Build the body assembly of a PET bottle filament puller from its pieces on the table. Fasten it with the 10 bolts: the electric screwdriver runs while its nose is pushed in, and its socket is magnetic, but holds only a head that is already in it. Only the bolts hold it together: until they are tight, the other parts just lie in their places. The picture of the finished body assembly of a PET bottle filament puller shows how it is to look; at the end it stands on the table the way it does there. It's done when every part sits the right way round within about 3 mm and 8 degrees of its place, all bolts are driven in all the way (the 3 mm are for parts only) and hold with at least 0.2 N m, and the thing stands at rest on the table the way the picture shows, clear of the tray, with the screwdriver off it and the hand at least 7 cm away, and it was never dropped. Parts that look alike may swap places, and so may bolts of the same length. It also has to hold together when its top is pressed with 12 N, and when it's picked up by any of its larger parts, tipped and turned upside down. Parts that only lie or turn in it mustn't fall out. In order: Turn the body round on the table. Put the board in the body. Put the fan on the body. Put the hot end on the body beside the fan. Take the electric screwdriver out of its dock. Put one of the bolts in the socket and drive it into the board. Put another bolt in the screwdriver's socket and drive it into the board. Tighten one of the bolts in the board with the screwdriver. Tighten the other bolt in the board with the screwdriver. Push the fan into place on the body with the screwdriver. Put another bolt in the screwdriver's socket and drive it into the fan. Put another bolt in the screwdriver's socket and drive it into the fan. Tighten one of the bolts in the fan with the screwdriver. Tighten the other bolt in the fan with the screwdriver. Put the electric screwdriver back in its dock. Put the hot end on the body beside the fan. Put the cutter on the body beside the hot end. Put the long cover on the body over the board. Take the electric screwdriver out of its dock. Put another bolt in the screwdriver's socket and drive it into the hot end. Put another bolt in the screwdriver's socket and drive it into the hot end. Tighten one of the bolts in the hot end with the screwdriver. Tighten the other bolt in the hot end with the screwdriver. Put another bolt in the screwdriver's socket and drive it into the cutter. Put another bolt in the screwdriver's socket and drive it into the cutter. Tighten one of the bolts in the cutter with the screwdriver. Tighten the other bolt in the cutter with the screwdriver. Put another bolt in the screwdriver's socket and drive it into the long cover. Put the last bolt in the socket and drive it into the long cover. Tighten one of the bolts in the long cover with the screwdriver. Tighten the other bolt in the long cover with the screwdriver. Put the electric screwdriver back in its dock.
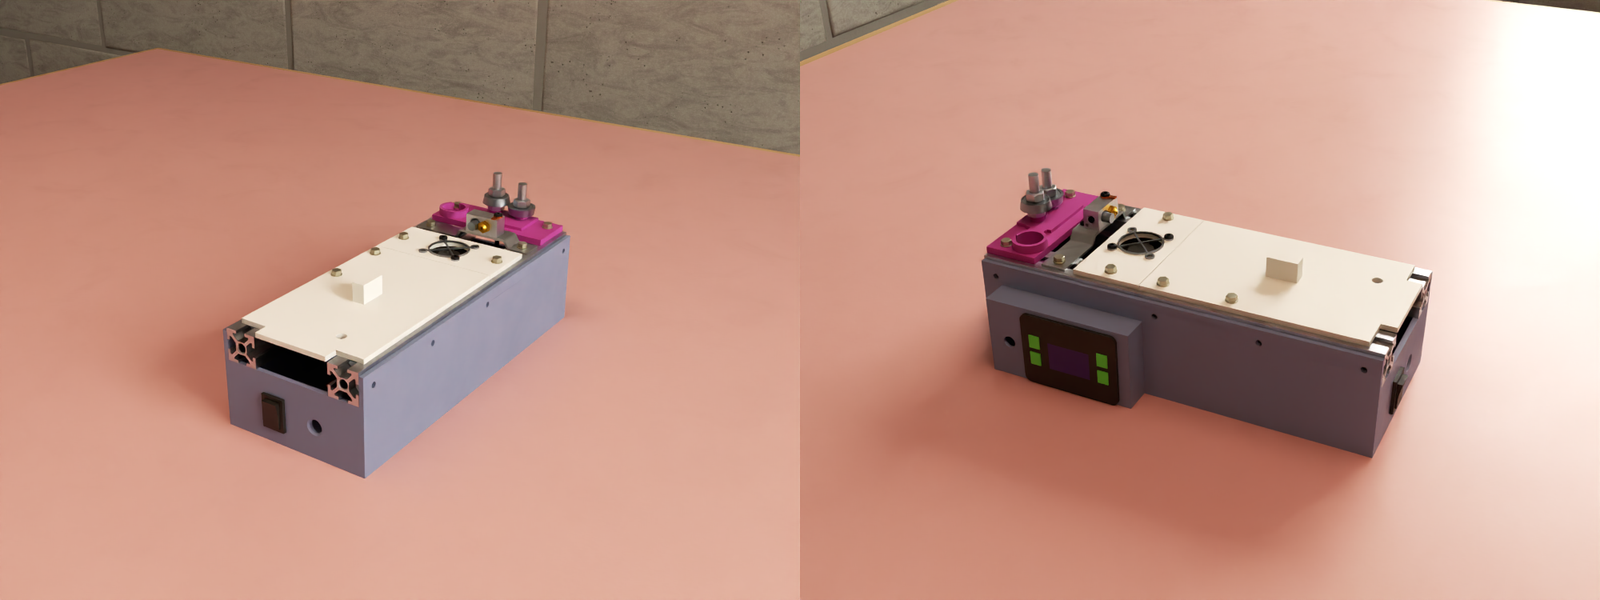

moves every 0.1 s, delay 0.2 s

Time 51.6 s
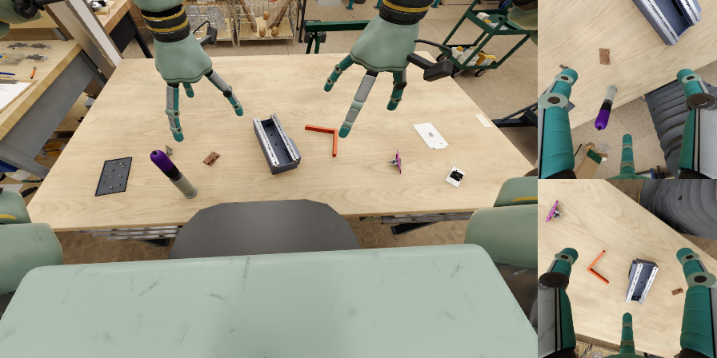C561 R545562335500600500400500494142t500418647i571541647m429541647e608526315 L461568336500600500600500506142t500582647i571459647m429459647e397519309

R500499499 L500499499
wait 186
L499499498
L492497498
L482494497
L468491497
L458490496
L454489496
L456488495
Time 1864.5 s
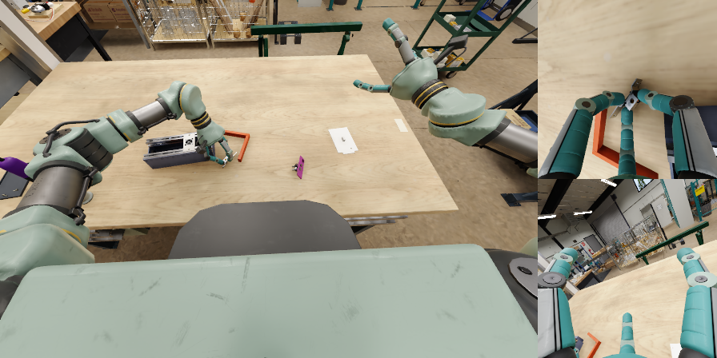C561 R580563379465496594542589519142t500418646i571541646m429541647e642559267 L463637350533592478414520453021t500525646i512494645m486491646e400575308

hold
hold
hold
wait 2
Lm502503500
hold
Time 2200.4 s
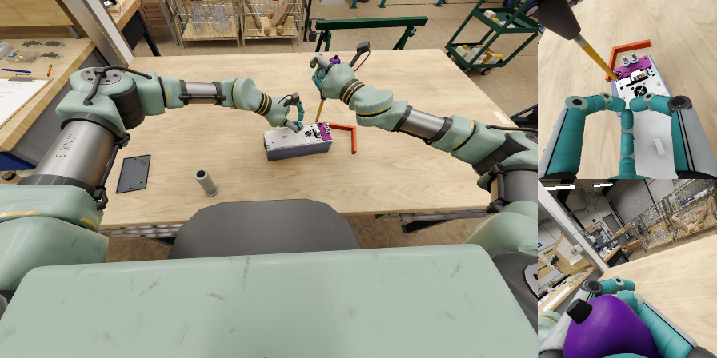C561 R533575392446500584538589525012t500503636i486492557m519488586e620571298 L529613369579559515524493403007t500512632i510494632m490494633e425556323

Ri527521464
hold
Ri526520462
Ri527521464
hold
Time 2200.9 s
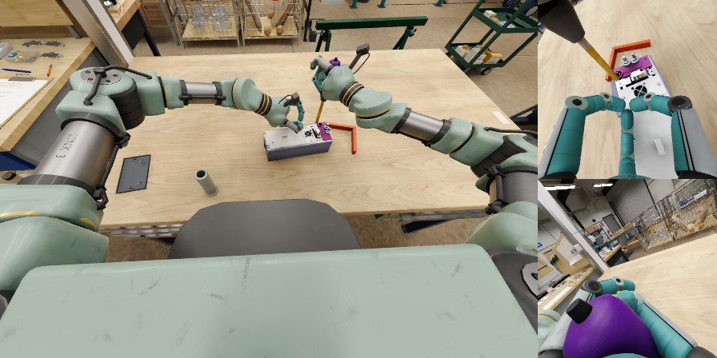C561 R533576392446500584538589525012t500503636i486492557m519488586e620572298 L529613369579559515524493403007t500512632i510494632m490494633e425556323

Ri526520462
Ri527521464
hold
Rt500503499i526520462
Ri527521464
hold
Ri526520462
Ri527521464
Rt500502498
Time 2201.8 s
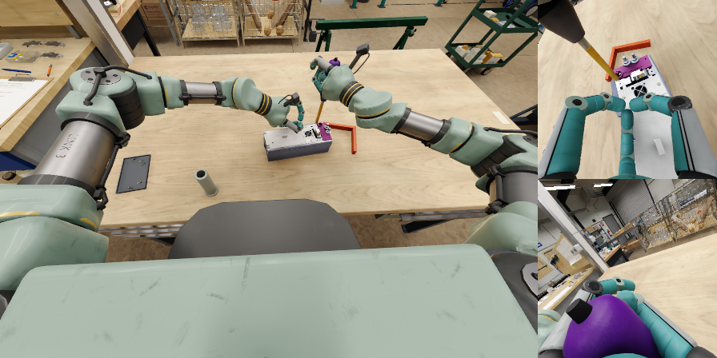C561 R533577392446500584538589525012t500503635i486492557m519488586e620572298 L529613369579559515524493403007t500512632i510494632m490494633e425556323

Ri526520462
Rt500502499i527521464
hold
Ri526520462
Ri527521464
hold
Ri526520462
Ri527521464
hold
Ri526520462
Ri527521464
hold
Ri526520462
Ri527521464
hold
Ri526520462
Ri527521464
hold
Ri526520462
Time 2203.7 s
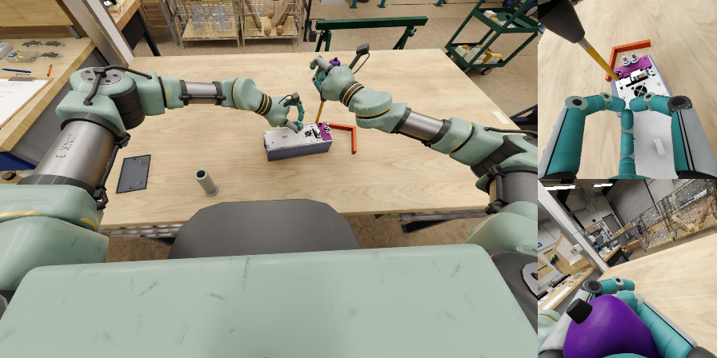C561 R533577392446500584538589525012t500503636i486492557m519488586e620572298 L529613369579559515524493403007t500512632i510494632m490494633e425556323

Ri527521464
hold
R499499499i526520462
R499500499t500503498i527521464
hold
R499500498i526520462
R498500498i527521464
R498500499
Ri526520462
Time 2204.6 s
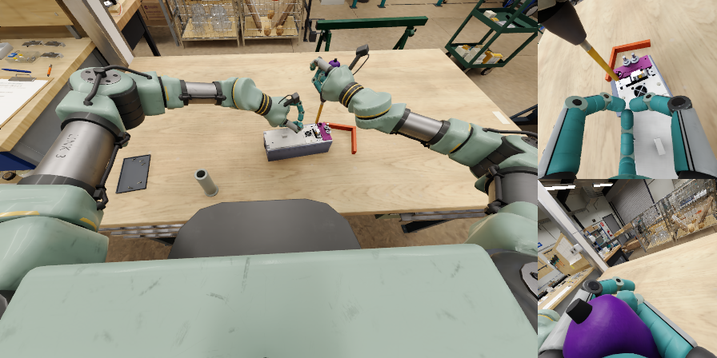C561 R533577392446500584538589525012t500503635i486492557m519488586e620573298 L529613369579559515524493403007t500512632i510494632m490494633e425556323

Ri527521464
hold
Ri526520462
Ri527521464
hold
Ri526520462
Ri527521464
hold
Ri526520462
Ri527520464
hold
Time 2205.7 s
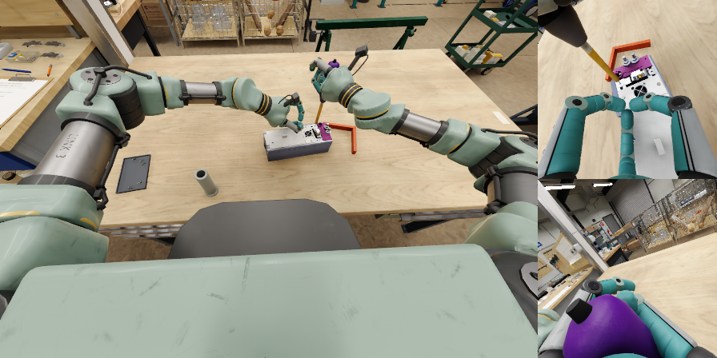C561 R533578392446500584538589525012t500503635i486492557m519488586e620573298 L529613369579559515524493403007t500512632i510494632m490494633e426556323

Ri526520462
Ri527520464
hold
Ri526520462
Ri527521464
hold
Ri526520462
Ri527521464
R500499498
Ri526520462
R500500498i527521464
hold
Ri526520462
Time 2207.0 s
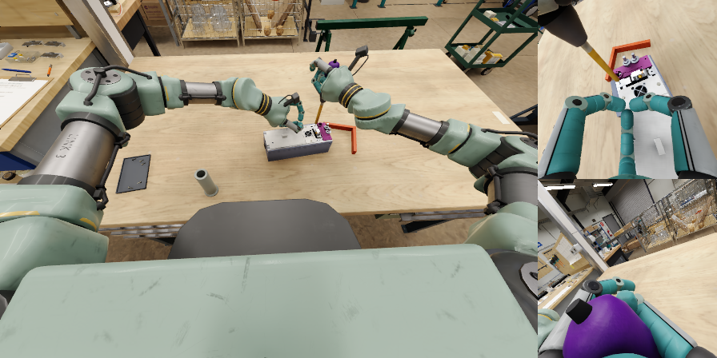C561 R533578392446500584538589525012t500503635i486492557m519488585e620573298 L529613369579559515524493403007t500512632i510494632m490494633e426556323

Ri527520464
hold
Ri526520462
Ri527520464
hold
Ri526520462
Ri527520464
hold
Ri526520462
Ri527520464
hold
Ri526520462
Ri527520464
hold
Ri526520462
Ri527520464
hold
Ri526520462
Rt500503498i527520464
hold
Ri526520462
Rt500503499i527520464
hold
Ri526520462
Ri527520464
hold
Ri526520462
Ri527520464
Rt500502499
Ri526520462
R499499498i527520464
R499498498
R498497498i526520462
R497497498i527520464
R496497498
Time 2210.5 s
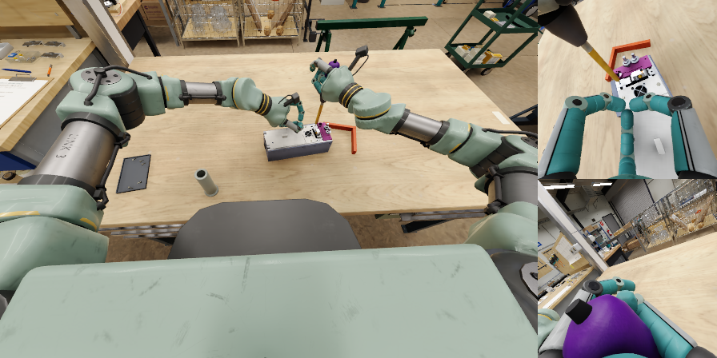C561 R534578392446500584539589525012t500503636i486492557m519488585e620573298 L529613369579559515524493403007t500512632i510494632m490494633e426556323

Rt500502499i526520462
R497498499i527520464
hold
R499499499i526520462
Ri527520464
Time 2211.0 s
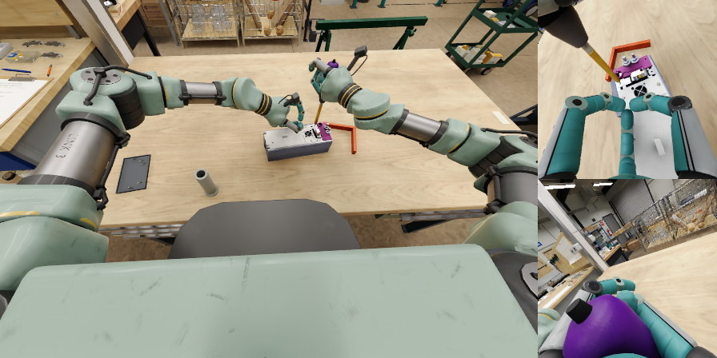C561 R533578391446500584538589525012t500503636i486492557m519488586e620573298 L529613369579559515524493403007t500512632i510494632m490494633e425556323

R499500499
Ri526520462
Ri527520464
Rt500501499
Ri526520462
Ri527520464
Rt500502499
Ri526520462
Ri527520464
Rt500503499
Ri526520462
Ri527520464
hold
Ri526520462
Ri527520464
hold
Ri526520462
Ri527520464
hold
Ri526520462
Ri527520464
hold
Ri526520462
Ri527520464
hold
Ri526520462
Ri527520464
hold
Ri526520462
Ri527520464
hold
Ri526520462
Ri527520464
hold
Ri526520462
Ri527520464
R499498498
Ri526520462
R499497498i527520464
hold
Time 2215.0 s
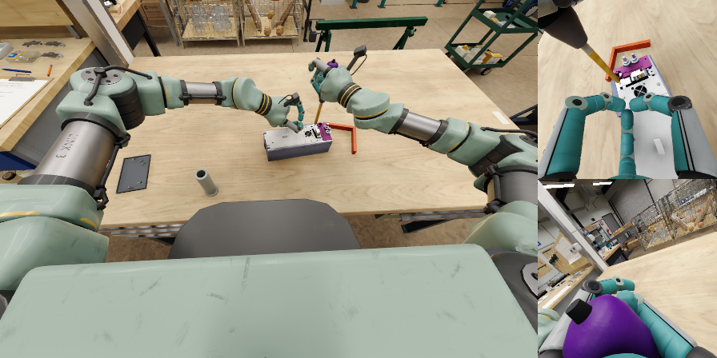C561 R532578392446501584539589524012t500503636i486492557m519488585e620573299 L529613370579559515524493403007t500512632i510494632m490494633e426556323

Ri526520462
Ri527520464
R499498499
Ri526520462
R499499499i527520464
hold
Ri526520462
Ri527520464
R499499499
Ri526520462
Ri527520464
hold
Ri526520462
Ri527520464
hold
Ri526520462
Ri527520464
hold
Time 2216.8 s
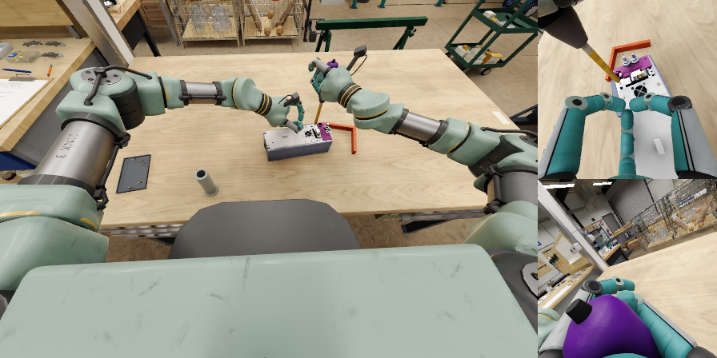C561 R532578392446501584539589524012t500503636i486492557m519488585e620573299 L529613369579559515524493403007t500512632i510494632m490494633e426556323

Ri526520462
Ri527520464
hold
Ri526520462
Ri527520464
hold
Ri526520462
Ri527520464
hold
Ri526520462
Ri527520464
hold
Ri526520462
Ri527520464
hold
Ri526520462
Ri527520464
hold
Ri526520462
Ri527520464
hold
R499497499i526520462
Ri527520464
R498496499
Ri526520462
R498497499i527520464
R499498499
R499499498i526520462
R499499498i527520464
R500500498
R500500499i526520462
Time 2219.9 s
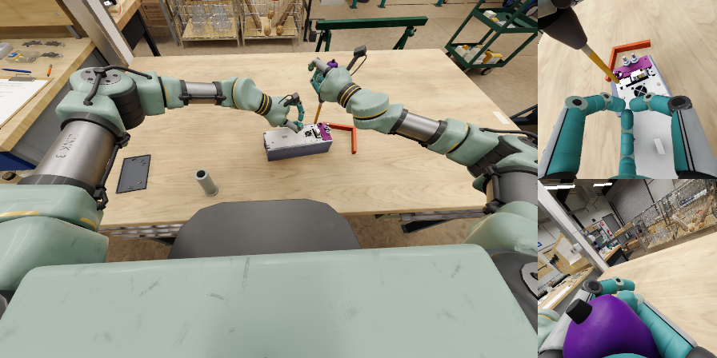C561 R532578392446500584538589525012t500503636i486492557m519488585e620573299 L529613369579559515524493403007t500512632i510494632m490494633e426556323

Ri527520464
hold
Ri526520462
Ri527520464
hold
Ri526520462
Ri528520464
Ri527520464
Ri526520462
Ri528520464
Ri527520464
Ri526520462
Ri528520464
Ri527520464
Ri526520462
Ri528520464
Ri527520464
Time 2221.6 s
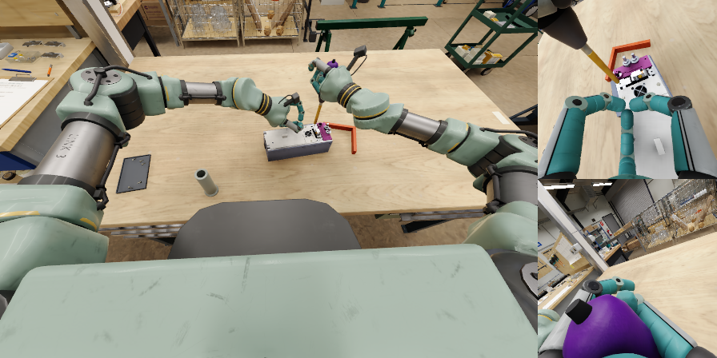C561 R532578392446500584538589524012t500503636i486492557m519488585e620573299 L529613369579559515524493403007t500512632i510494632m490494633e426556323

Ri526520462
Ri528520464
Ri527520464
Ri526520462
Ri528520464
Ri527520464
Ri526520462
Ri528520464
Ri527520464
Ri526520462
Ri528520464
Ri527520464
Ri526519462
Ri528520464
Ri527520464
Ri526519462
R499498499i528520464
R500497499i527520464
Ri526520462
Ri528520464
Ri527520464
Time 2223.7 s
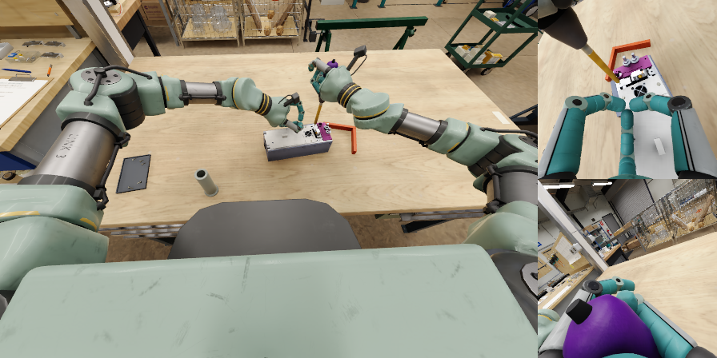C561 R533578392446500584538589524012t500503636i486492557m519488585e620573299 L529613370579559515524493403007t500512632i510494632m490494633e426556323

R498497498i526520462
R498498498i528520464
R498499498i527520464
R499499499i526520462
R499499499i527520464
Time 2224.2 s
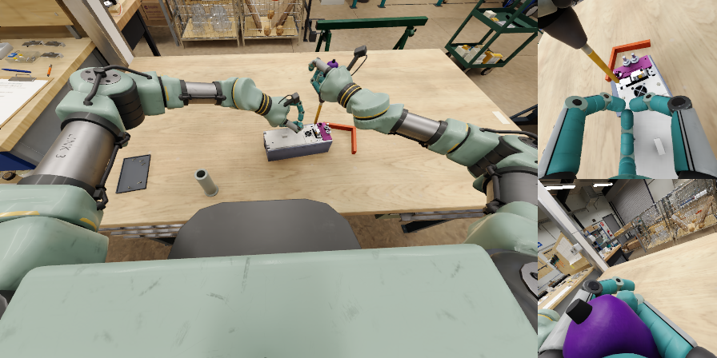C561 R532578392446500584538589525012t500503636i486492557m519488585e620573298 L529613369579559515524493403007t500512632i510494632m490494633e426556323

R499499499
Ri526520462
Ri527520464
hold
Ri526520462
Ri527520464
hold
Ri526520462
Ri527520464
hold
Ri526520462
Ri527520464
hold
Ri526520462
Ri527520464
hold
Ri526520462
Ri527520464
hold
Ri526520462
Ri527520464
hold
Ri526520462
Ri527520464
hold
Ri526520462
Ri527520464
hold
Ri526520462
Ri527520464
hold
Ri526520462
Ri527520464
hold
Ri526520462
Ri527520464
R498499499
Ri526520462
R498500499i527520464
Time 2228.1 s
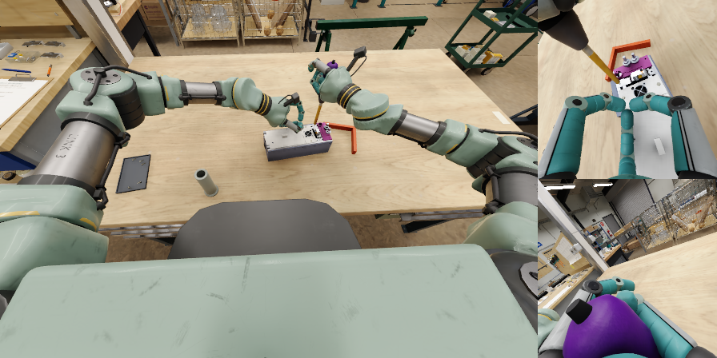C561 R532578392446500584538589525012t500503636i486492557m519488585e620574298 L529613369579559515524493403007t500512632i510494632m490494633e426556323

R498499498
R498500498i526520462
Rt500502499i527520464
R499500499
Ri526520462
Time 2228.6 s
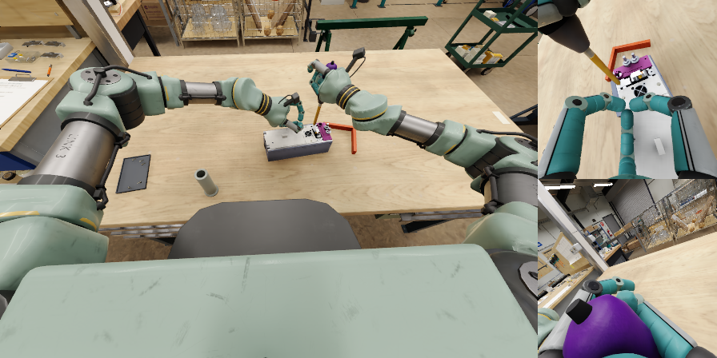C561 R532579392446500584538589525012t500503636i486492557m519488585e619574298 L529613369579559515524493403007t500512632i510494632m490494633e426556323

R499500499i527520464
hold
Ri526520462
Ri527520464
hold
Ri526520462
Ri527520464
hold
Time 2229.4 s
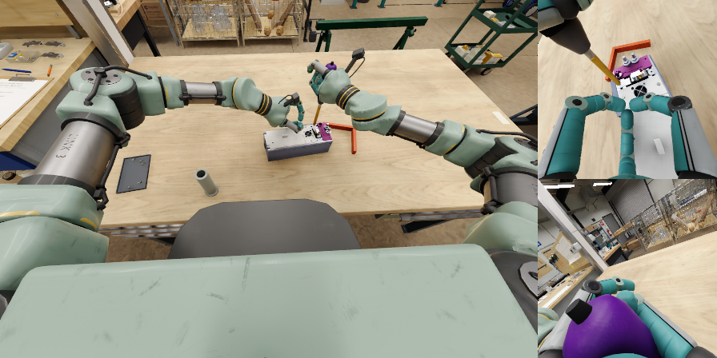C561 R531578391445500584538589525012t500503636i486492557m519488585e619573299 L528612369579559516525493403007t500512632i510494632m490494633e425555322

Ri526520462
Ri527520464
hold
Ri526520462
Ri527520464
hold
Ri526520462
Ri527520464
hold
Ri526520462
Ri527520464
hold
Ri526520462
Ri527520464
hold
Ri526520462
Ri527520464
hold
Ri526520462
Ri527520464
hold
Ri526520462
Ri527520464
hold
Ri526520462
Ri527520464
hold
Ri526520462
Ri527520464
hold
R499498498i526520462
R499497498i527520464
hold
Ri526520462
Ri527520464
R499498498
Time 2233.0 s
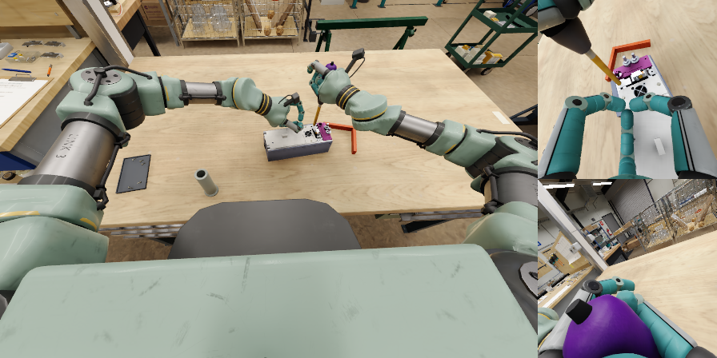C561 R532579392446500584538589524012t500503636i486492557m519488585e619574299 L529613369579559515524493403007t500512632i510494632m490494633e426556323

Ri526520462
R499499499i527520464
hold
Ri526520462
Ri527520464
hold
Ri526520462
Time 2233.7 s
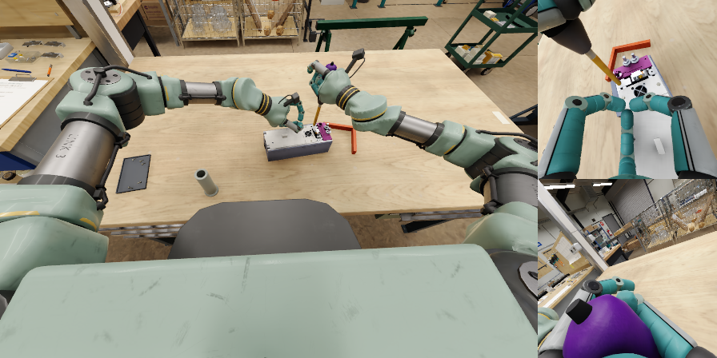C561 R532579392446500584538589524012t500503636i486492557m519488585e619574299 L529613369579559515524493403007t500512632i510494632m490494633e426556323

Ri527520464
hold
Ri526520462
Ri527520464
hold
Ri526520462
Ri527520464
hold
Ri526520462
R499499498i527520464
hold
Ri526520462
Ri527520464
hold
Ri526520462
Ri527520464
hold
Ri526520462
Ri527520464
hold
Ri526520462
Ri527520464
hold
Ri526520462
Ri527520464
hold
Ri526520462
Ri527520464
hold
Ri526520462
Ri527520464
R499499499
R498500500i526520462
R498501500i527520464
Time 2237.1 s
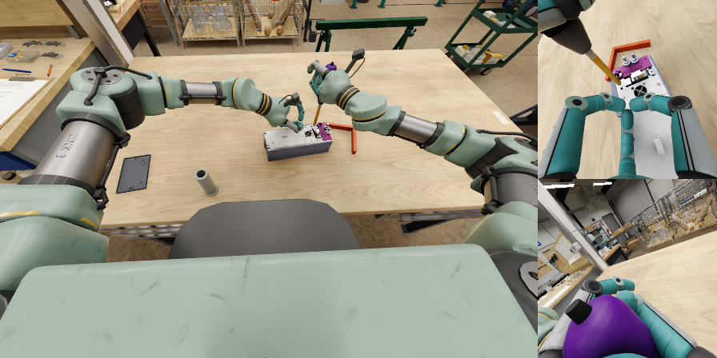C561 R532579392446501584539589524012t500503636i486492557m519488585e619574299 L529613369579559515524493403007t500512632i510494632m490494633e426556323

R498501500
R498501500i526520462
R498501500i527520464
hold
Ri526520462
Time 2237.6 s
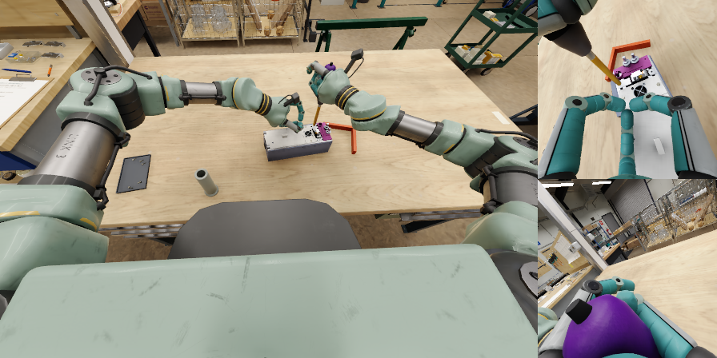C561 R530579392445501584539589524012t500503636i486492557m519488585e618573299 L528612369579559516525493403007t500512632i510494632m490494633e425555322

R499500499i527520464
hold
R499500499i526520462
Rt500503498i527520464
hold
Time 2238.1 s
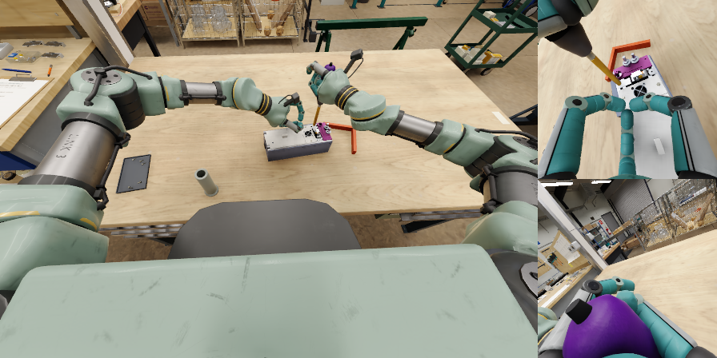C561 R530579392445502584539589524012t500503636i486492557m519488585e618573299 L528612369579559516525493403007t500512632i510494632m490494633e425555322

Ri526520462
Ri527520464
hold
Ri526520462
Ri527520464
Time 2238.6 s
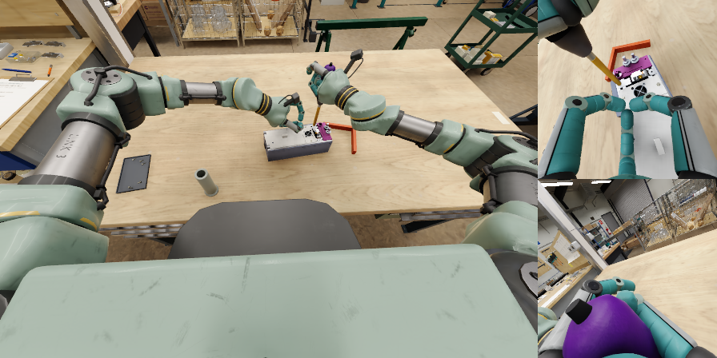C561 R530580392445502584539589524012t500503635i486492557m519488585e618573299 L528612369579559516525493403007t500512632i510494632m490494633e425555322

hold
Ri526520462
Ri527520464
hold
Ri526520462
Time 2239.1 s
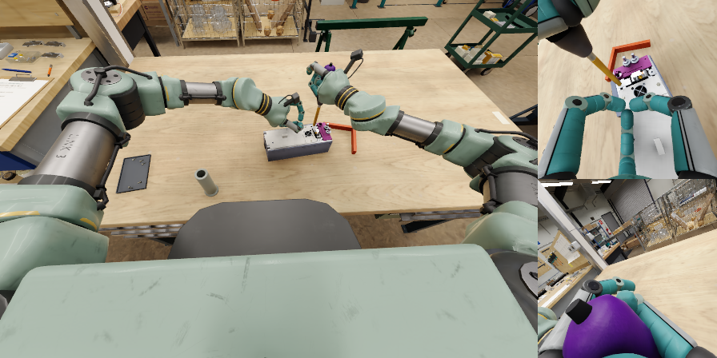C561 R530580392445502584539589524012t500503635i486492557m519488585e618573299 L528612369579559516525493403007t500512632i510494632m490494633e425555322

Ri527520464
hold
Ri526520462
Ri527520464
hold
Ri526520462
Ri527520464
hold
Ri526520462
Ri527520464
hold
Ri526520462
Ri527520464
hold
Ri526520462
Ri527520464
hold
Ri526520462
Ri527520464
hold
Ri526520462
Ri527520464
hold
Ri526520462
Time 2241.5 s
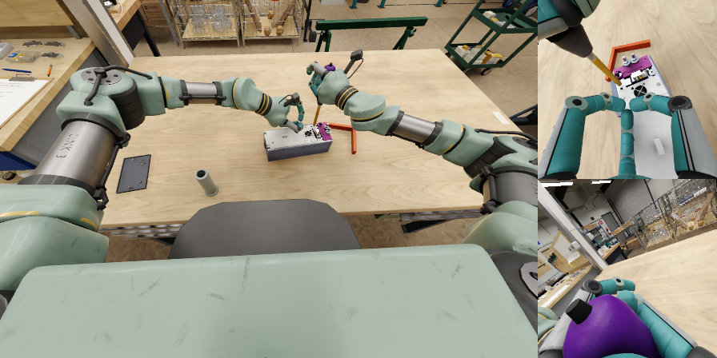C561 R530580392445502584539589524012t500503635i486492557m519488585e618573299 L528612369579559516525493403007t500512632i510494632m490494633e425555322

Ri527520464
hold
Ri526520462
Ri527520464
hold
Ri526520462
Ri527520464
hold
Ri526520462
Ri527520464
hold
R499500499i526520462
Ri527520464
hold
Ri526520462
R499500499i527520464
hold
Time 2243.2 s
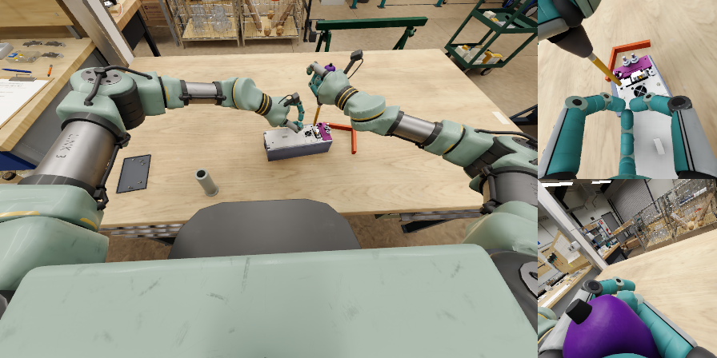C561 R530580392445502584539589524012t500503635i486492557m519488585e618573299 L528612369579559516525493403007t500512632i510494632m490494633e425555322

Ri526520462
Ri527520464
R498500499
Ri526520462
R499500499i527520464
